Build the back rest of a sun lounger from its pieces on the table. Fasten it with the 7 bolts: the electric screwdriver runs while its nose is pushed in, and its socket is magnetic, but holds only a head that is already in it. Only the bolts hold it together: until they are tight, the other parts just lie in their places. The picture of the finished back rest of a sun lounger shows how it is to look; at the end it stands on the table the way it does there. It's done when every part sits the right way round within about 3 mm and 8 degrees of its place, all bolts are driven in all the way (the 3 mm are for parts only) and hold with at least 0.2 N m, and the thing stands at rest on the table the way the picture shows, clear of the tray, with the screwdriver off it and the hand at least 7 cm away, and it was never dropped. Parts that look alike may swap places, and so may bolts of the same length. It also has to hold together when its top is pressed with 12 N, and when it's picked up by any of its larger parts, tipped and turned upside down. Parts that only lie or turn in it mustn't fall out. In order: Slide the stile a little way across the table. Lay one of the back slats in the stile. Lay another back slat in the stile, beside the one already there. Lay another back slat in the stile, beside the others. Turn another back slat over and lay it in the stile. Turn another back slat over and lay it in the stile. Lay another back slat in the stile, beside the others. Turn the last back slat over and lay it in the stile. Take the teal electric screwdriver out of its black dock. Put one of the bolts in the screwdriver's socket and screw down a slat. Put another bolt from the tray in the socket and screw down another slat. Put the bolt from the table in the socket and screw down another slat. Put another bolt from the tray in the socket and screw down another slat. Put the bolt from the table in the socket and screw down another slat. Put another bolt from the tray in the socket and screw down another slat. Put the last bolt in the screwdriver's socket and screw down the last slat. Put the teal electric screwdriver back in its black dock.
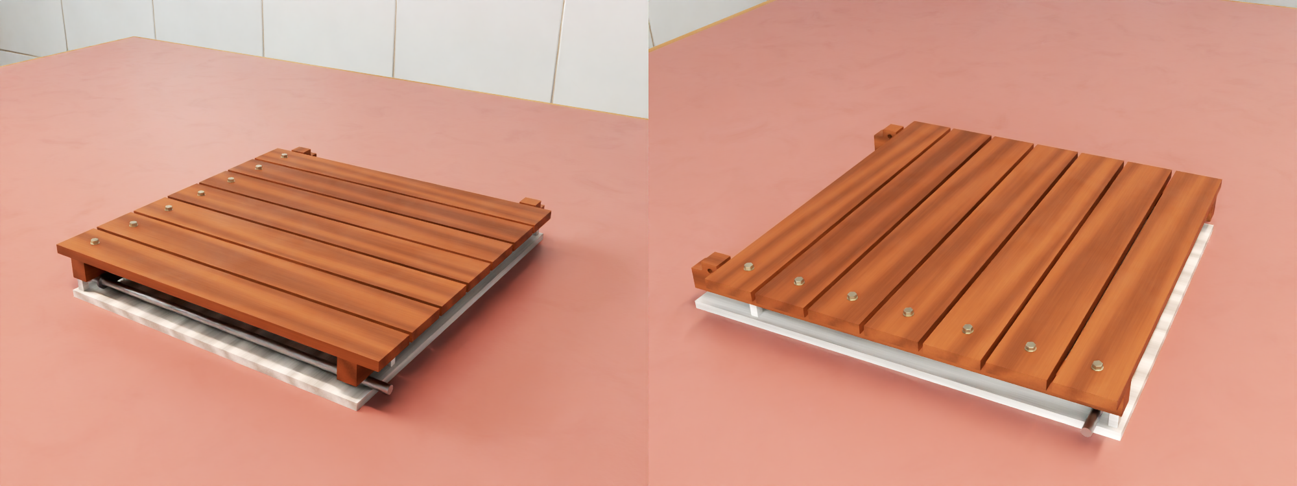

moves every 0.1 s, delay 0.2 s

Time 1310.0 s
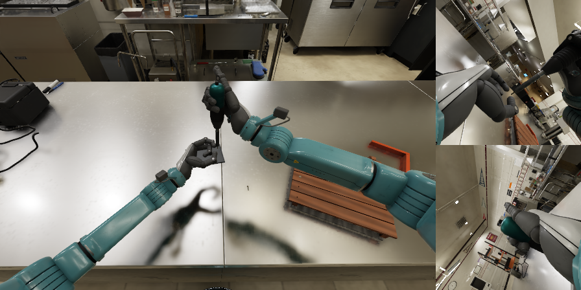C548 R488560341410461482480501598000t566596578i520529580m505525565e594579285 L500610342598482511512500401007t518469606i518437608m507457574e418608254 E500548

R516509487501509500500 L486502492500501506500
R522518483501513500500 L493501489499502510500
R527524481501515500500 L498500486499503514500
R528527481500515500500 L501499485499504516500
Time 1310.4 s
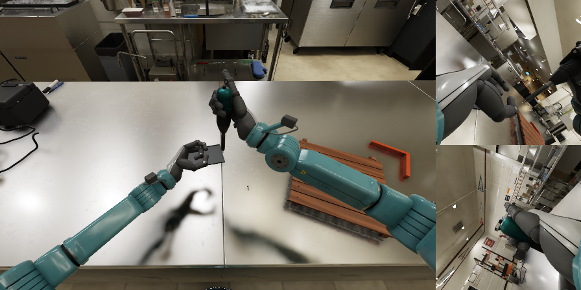C548 R493561337408461491490500600000t566596578i520529580m505525565e595587277 L494611340599488511511500401007t518469606i518437608m507457574e412606253 E500548

R525525482501515500500 L503498485499504517500
R519519486501512500500 L505498485499504517500
R512513491500508500500 L505499484499504516500
R505506495 L505499485500503515500
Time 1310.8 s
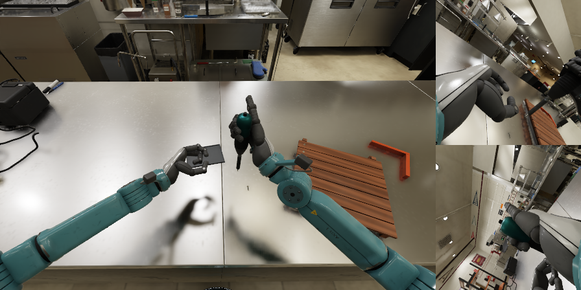C548 R504572330409461511512500599000t566596578i520529579m505525565e592605251 L495612333599512506506500400007t518469606i518437608m507457574e400598255 E500548

L504499487500503514500
L503500491499503511500
R500500500500500500500 L501501494499502507500
hold
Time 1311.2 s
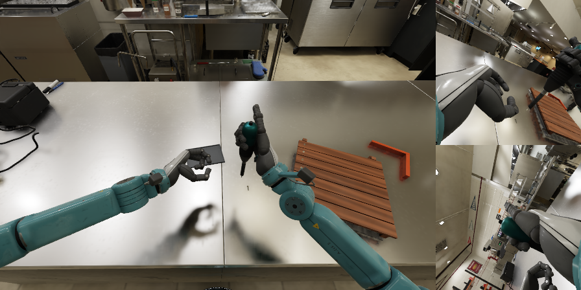C548 R506575328409461516517500599000t566596578i520529579m505525565e590608244 L496612328595531502502501400007t518469606i518437608m507457574e393589262 E500548

L500500498500500501500
hold
hold
hold
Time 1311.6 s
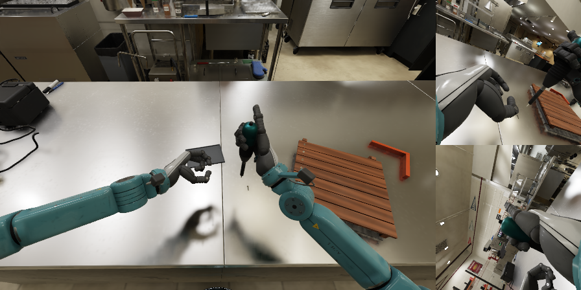C548 R507575328410460516517500599000t566596578i520529579m505525565e591608244 L497613326593537500501500400007t518469606i518437608m507457574e391585264 E500548

hold
hold
hold
hold
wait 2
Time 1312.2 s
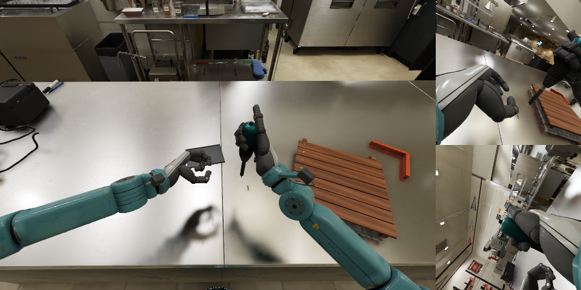C548 R506575328410460516517500599000t566596578i520529579m505525565e591608244 L497613326593537500501500400007t518469606i518437608m507457574e391585264 E500548

hold
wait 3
B500498500
B500489500
L501499500 B500475501
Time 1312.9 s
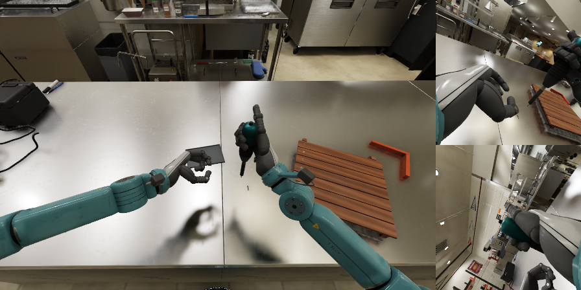C548 R506575328410460516517500599000t566596578i520529579m505525565e591608244 L497613326593537500501500400007t518469606i518437608m507457574e391586264 E500548

B500461501
B500451501
B500445502
B500442502
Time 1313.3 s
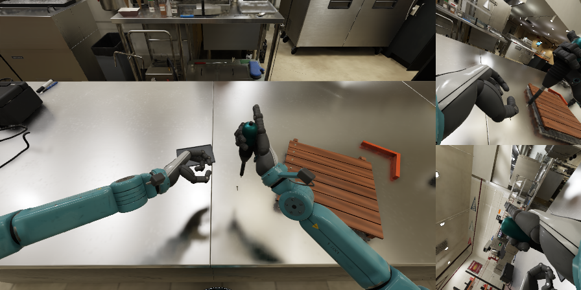C548 R507575328410460516517500599000t566596578i520529579m505525565e591608244 L497612326593537500500500400007t518469606i518437608m507457574e392585264 E500548

B500443502
B500449501
B500458501
B500470501
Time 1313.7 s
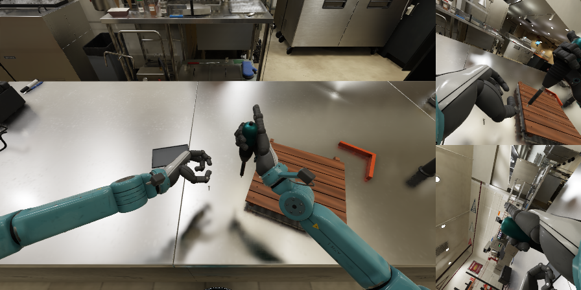C548 R506575328410460516517500599000t566596578i520529579m505525565e587608244 L496612326593537500501500400007t518469606i518437608m507457574e388585264 E500548

B500483501
hold
hold
hold
